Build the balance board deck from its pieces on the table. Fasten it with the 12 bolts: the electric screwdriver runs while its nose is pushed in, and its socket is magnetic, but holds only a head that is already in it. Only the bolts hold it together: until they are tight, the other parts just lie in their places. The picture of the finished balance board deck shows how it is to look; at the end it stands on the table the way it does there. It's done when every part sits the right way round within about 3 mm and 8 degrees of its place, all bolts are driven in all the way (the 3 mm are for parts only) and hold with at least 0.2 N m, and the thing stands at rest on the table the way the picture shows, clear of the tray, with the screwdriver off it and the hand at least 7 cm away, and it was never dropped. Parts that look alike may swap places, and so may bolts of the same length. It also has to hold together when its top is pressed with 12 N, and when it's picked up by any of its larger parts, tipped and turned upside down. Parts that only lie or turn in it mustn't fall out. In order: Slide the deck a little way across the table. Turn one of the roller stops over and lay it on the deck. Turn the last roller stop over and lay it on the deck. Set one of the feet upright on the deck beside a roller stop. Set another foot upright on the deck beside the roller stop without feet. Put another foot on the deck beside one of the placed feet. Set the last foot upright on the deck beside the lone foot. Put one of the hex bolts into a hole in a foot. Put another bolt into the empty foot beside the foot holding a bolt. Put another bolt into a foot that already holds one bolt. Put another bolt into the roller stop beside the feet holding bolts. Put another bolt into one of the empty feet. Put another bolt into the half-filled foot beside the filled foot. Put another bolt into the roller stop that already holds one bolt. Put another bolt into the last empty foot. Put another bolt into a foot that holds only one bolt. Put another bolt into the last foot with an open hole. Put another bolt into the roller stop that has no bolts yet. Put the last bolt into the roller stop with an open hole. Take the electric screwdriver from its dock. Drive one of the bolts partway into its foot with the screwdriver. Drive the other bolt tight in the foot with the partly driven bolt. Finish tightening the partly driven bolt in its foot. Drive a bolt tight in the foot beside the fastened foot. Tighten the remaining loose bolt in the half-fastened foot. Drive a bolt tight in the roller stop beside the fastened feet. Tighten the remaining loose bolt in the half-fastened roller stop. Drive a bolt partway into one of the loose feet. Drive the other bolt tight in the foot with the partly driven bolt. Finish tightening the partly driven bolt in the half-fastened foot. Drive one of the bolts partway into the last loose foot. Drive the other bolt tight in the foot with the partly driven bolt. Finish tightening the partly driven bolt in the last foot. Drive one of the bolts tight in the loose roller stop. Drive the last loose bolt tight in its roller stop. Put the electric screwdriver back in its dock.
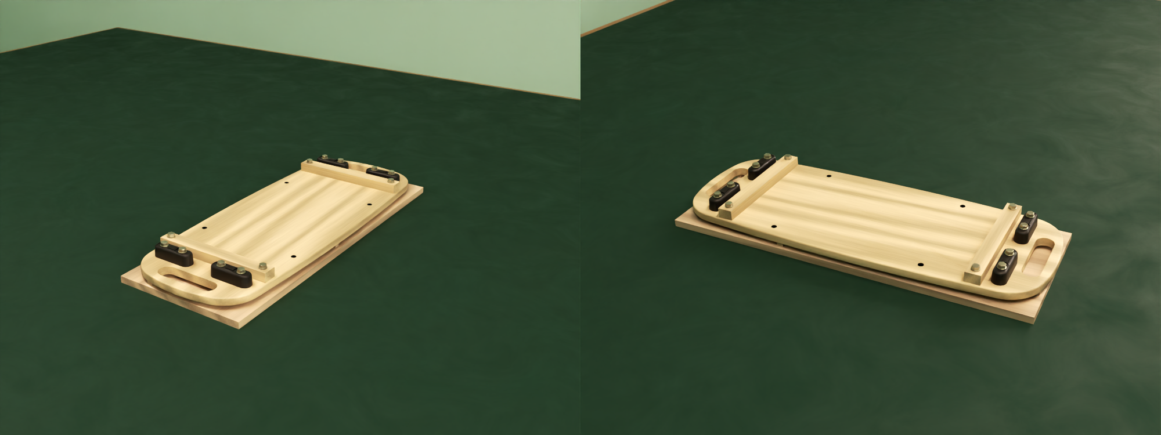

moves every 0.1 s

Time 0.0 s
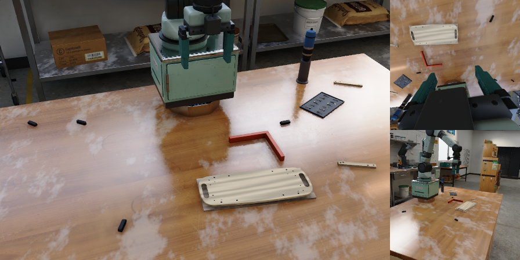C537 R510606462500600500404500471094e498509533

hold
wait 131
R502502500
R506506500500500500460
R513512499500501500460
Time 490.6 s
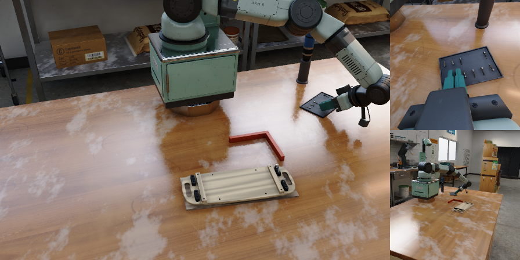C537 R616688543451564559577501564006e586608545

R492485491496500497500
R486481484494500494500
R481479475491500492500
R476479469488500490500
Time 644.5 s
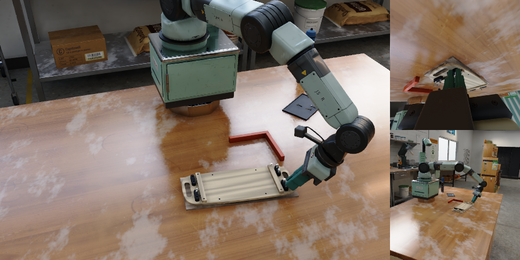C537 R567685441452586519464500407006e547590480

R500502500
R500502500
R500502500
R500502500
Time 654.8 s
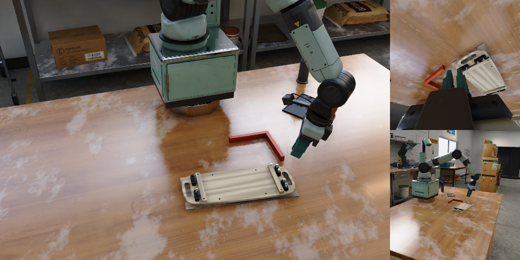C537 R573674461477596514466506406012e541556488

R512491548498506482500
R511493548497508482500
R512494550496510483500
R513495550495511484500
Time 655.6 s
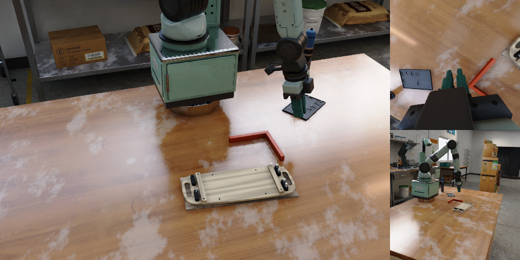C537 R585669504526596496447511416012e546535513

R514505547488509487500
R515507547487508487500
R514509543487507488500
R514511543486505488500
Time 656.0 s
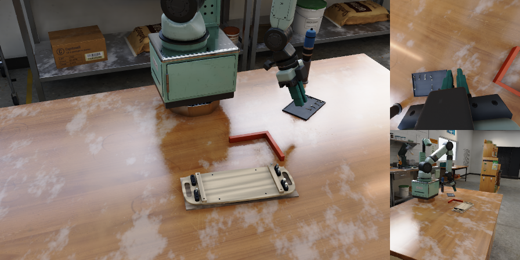C537 R591672523541588476438507422012e563539540

R513513544486504488500
R512516545486503488500
R510517543487502489500
R508518538489501490500
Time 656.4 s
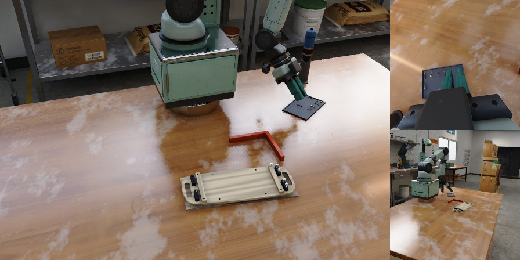C537 R596678541553574458436502423012e574554567

R506516528492501493500
R505515519494501495500
R504512510
R503509504498500498500
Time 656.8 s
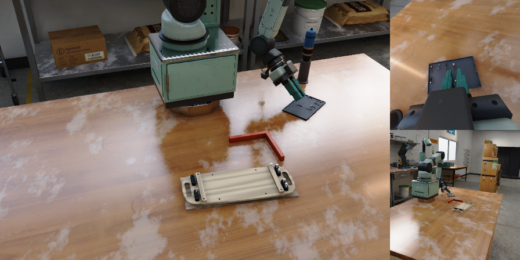C537 R598684549558565451435500424012e577566580

R502505502
R501503501
R501501500
hold
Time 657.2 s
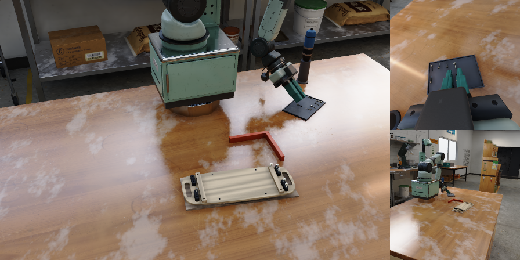C537 R599686549558564450435500424012e577568581

hold
R500500500
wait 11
R500502500
R499505500
R499507500500500501500
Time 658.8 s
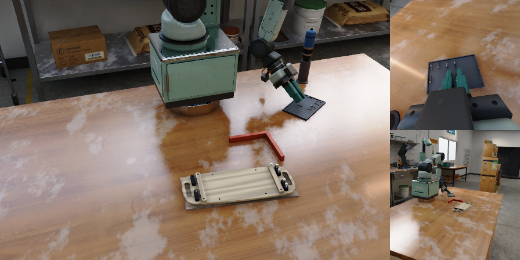C537 R599687549558564450435500424012e578569581

R499507500
R500506500
R500505500
R500504500
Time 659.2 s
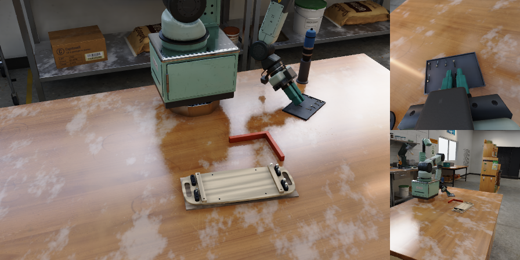C537 R598689549558565450435500424012e578571581

hold
hold
R500501500
hold
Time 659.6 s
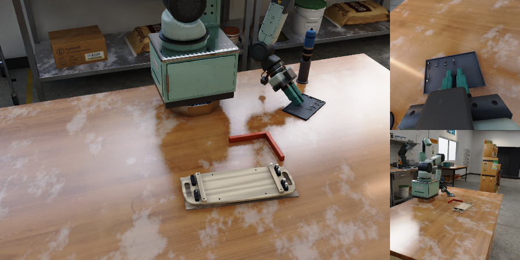C537 R598690549558565450435500424012e579572582

hold
hold
hold
hold
R500500501
hold
R500500501
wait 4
R499499499
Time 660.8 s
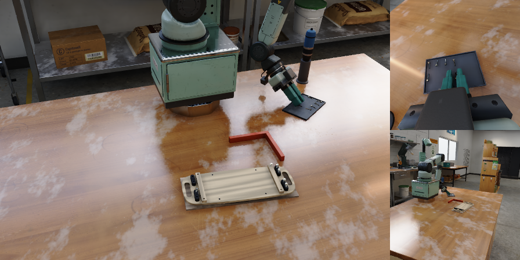C537 R598690550558565450435500424012e579572582

R499498499
hold
hold
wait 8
R500500500500501500496
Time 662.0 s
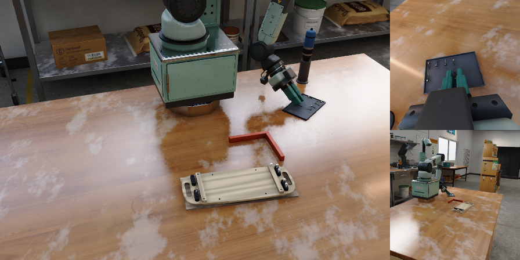C537 R598689550558565450435500424012e578571582

hold
R501500500500500500497
R501500500500499500497
R500500500
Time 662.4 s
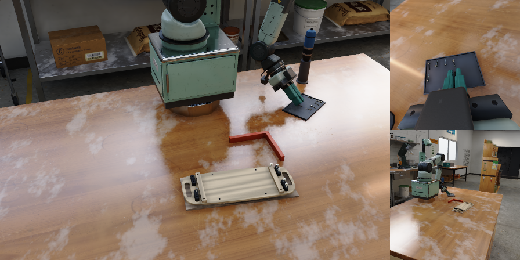C537 R598689550558565450435500424007e578571582

hold
hold
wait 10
R500499500
R500497500
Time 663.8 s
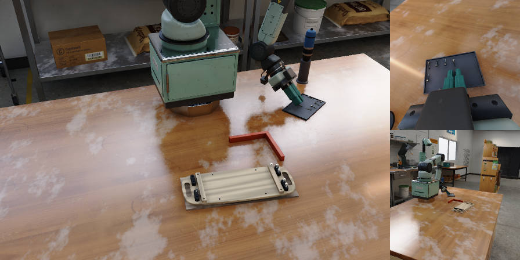C537 R598689550558565450435500424006e578571582

R499494498501501500500
R498490495502502501500
R496485489504504501500
R494482482506505502500
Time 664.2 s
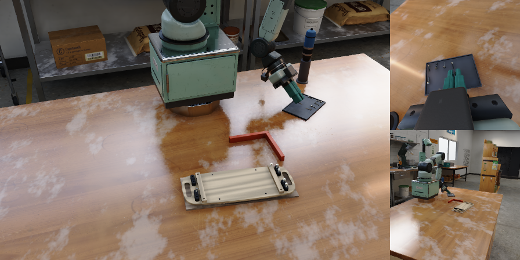C537 R598686548556566450434501425006e577566578

R491481473509507504500
R488481465511510505500
R486481459513512505500
R487484459514512505500
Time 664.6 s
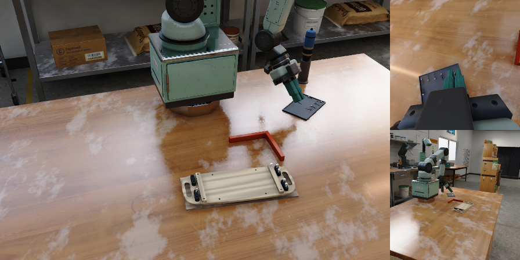C537 R593679536547575454425506434006e574552561

R488486459515512505500
R487488460515512504500
R486489460515512504500
R486491459515512504500
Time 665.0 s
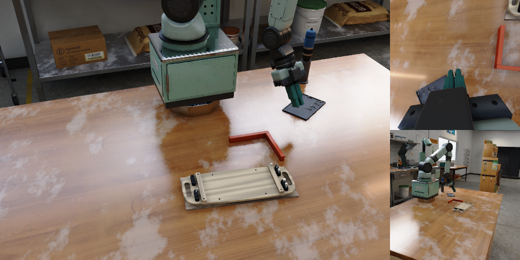C537 R588673520535586464414514450006e563540539

R487492459516511504500
R487494458516511504500
R487495458516511504500
R487496457516511503500
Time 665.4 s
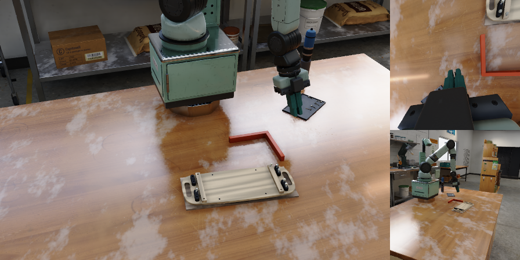C537 R581670501524595482406518471006e550535519

R487497457516511503500
R486498457516511503500
R485500458516511503500
R485502457516511503500
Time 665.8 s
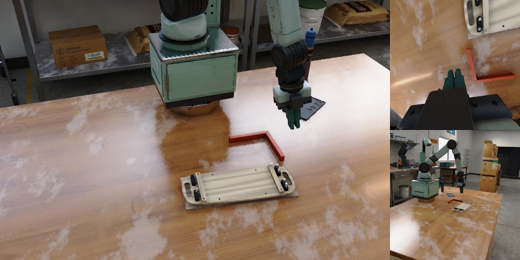C537 R576669483519598500402519490006e537537502

R485503457516511503500
R486503458516510503500
R485505458516510503500
R485508458516511504500
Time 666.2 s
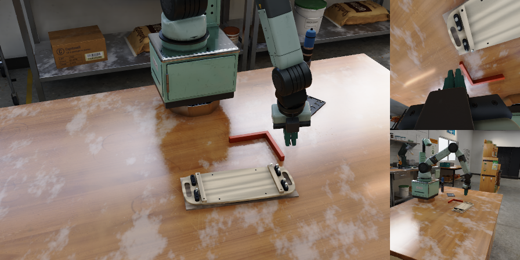C537 R569670466516597520401514509006e531546489

R485510458516511504500
R486511458516511504500
R485513459515510505500
R487514461514510505500
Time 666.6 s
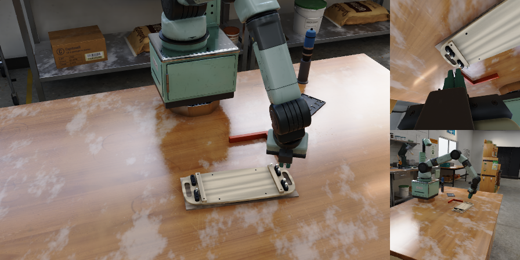C537 R564674450515592537403506525006e528564477

R491513468511508504500
R495513475508506503500
R498512484505504502500
R498510491
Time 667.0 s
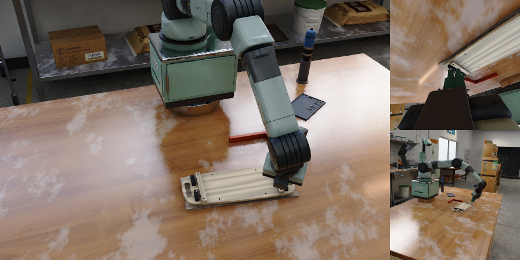C537 R560680438514586549407495535006e527582471

R499507497501501500500
R500504499
hold
hold
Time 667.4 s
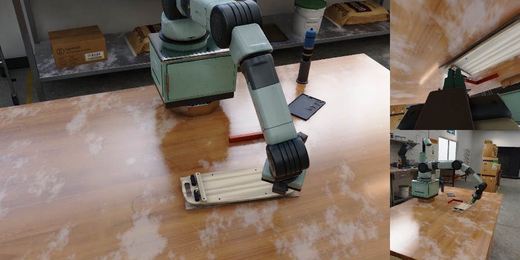C537 R560682437515585550407495536006e527585470

hold
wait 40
R500502500
R501505500
R501506500
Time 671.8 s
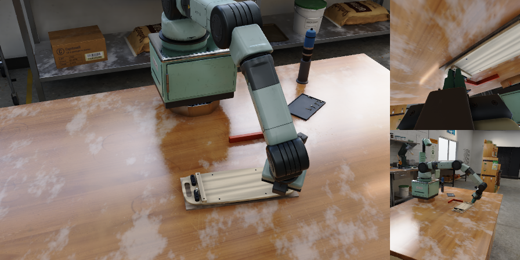C537 R560683437515585550407495536006e527586470

R501505500
hold
hold
hold
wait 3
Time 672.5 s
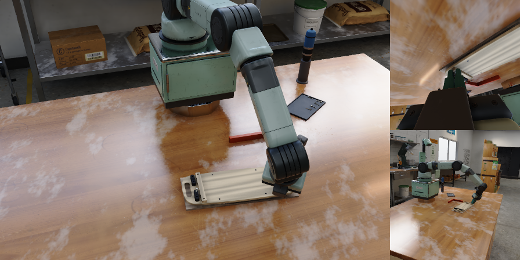C537 R560684437515585550407495536006e527587470

hold
R500501500
R500502500
R500503501
R500503500
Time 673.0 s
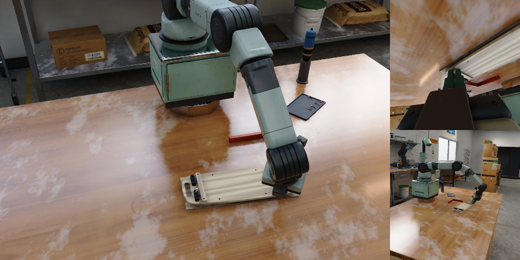C537 R560685437515585550407495536006e527587470

R500502500
R500502500
R500502500
R500502500
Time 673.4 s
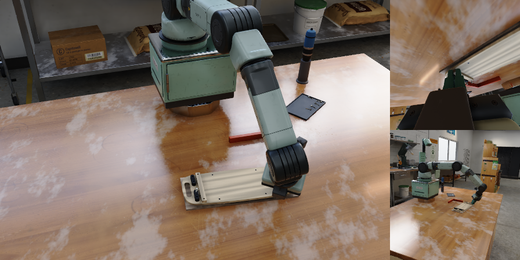C537 R560686437515585550407495536006e527588470

R500502500
R500503500
hold
R500502500
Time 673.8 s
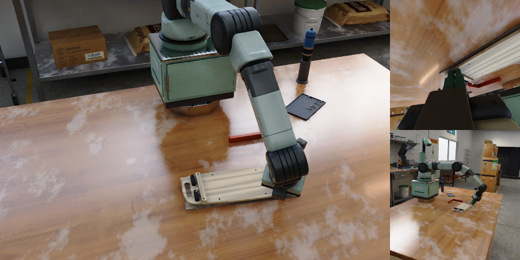C537 R560687437515585550407495536006e527589470

R500502500
R500502500
R500502500
hold
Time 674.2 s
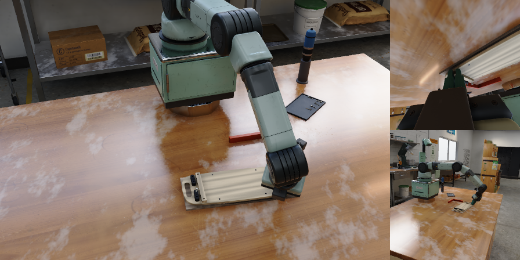C537 R560687437515585550407495536006e527590470

hold
hold
hold
hold
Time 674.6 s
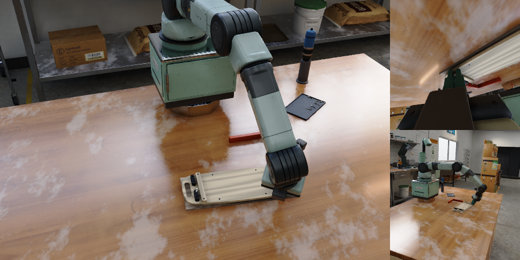C537 R560687437515585550407495536006e527590470

hold
hold
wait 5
R500501500
R500500500499500501511
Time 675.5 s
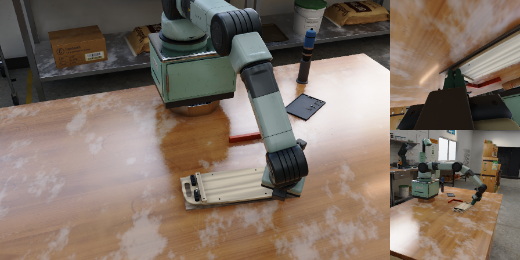C537 R560687437515585550407495536006e527590470

hold
R500500500500500500500
hold
hold
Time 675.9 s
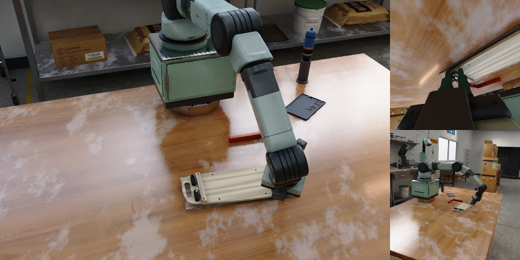C537 R560687437515585550407495536017e527590470

R500500500
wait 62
R500498500
R500496501
R501493503499499500500
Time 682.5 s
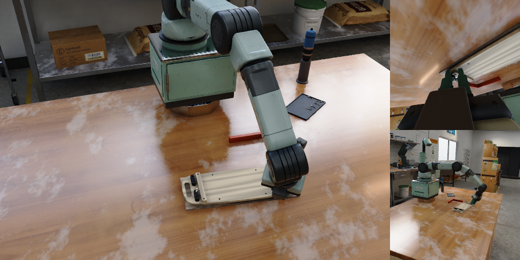C537 R560686437515585550407495536017e527589470

R502490506497498499495
R506485513495497497500
R509483520493495496500
R514481528490492495500
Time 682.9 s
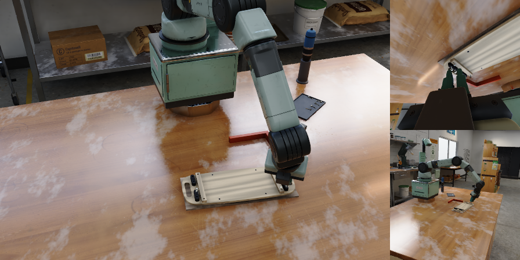C537 R563680443516589544405502531012e528576472

R515482533488490495500
R517484539486489494500
R517486542485489494500
R518488543485490494500
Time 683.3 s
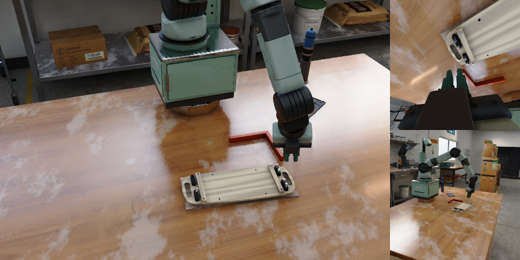C537 R570674459518594528402514515012e530556482

R519489542485490495500
R519490542485489496500
R519490542484489496500
R518492541484490496500
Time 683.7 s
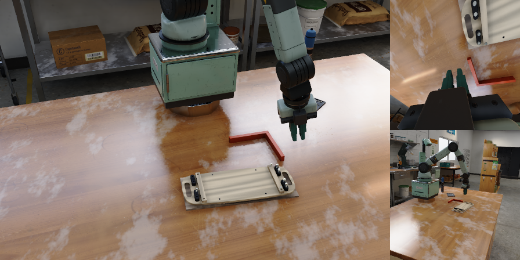C537 R578670476521597509402522496012e534542494

R519493543484490496500
R519495543484490496500
R518498540484490496500
R520501541484489497500
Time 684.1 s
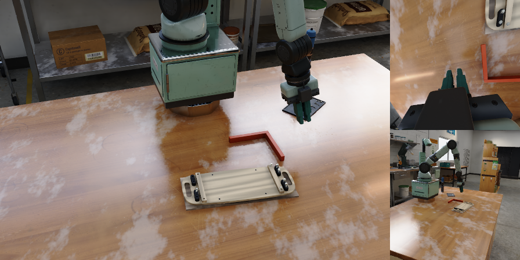C537 R586668493527596490406524476012e542536508

R520502539484490497500
R520504541484490497500
R519507541484490497500
R518508542484490497500
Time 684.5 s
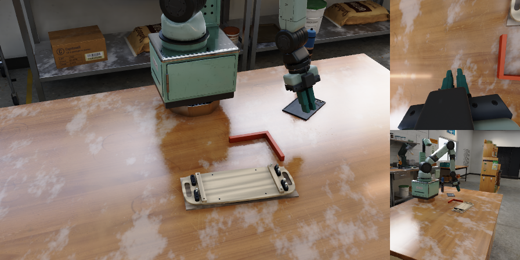C537 R594670510533590473412520458012e557537528

R516509542484490496500
R517510542484490496500
R517512541484490496500
R518513543484489496500e521528566
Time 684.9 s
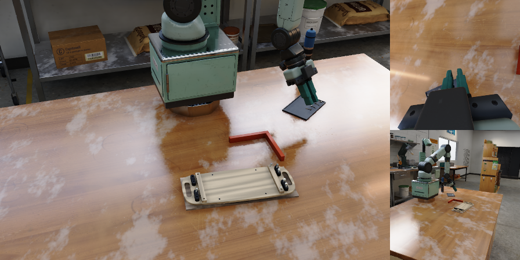C537 R601675527543581459420513441012e569545551

R517513543484490496500
R517514539485490496500
R515516534486491496500
R512517526489493497500
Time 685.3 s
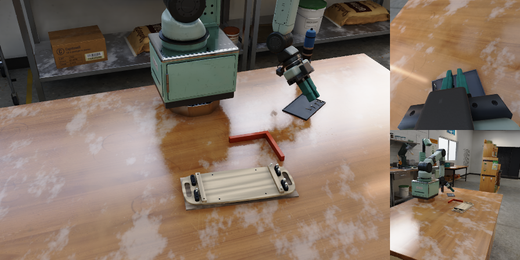C537 R608681542553568450429503429012e575558575

R509517522492495498500
R506513513496497499500
R504510507498498499500
R502506502
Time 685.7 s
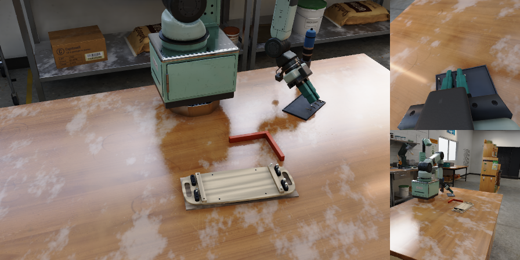C537 R610686547556564448432500427012e576566583

R501505500
hold
hold
hold
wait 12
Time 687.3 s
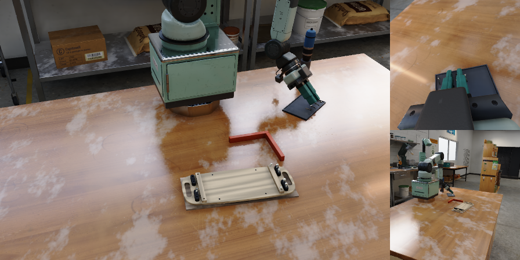C537 R611687547556564448432500427012e577568583

R500502500
R499505500
R499506500
R499505500
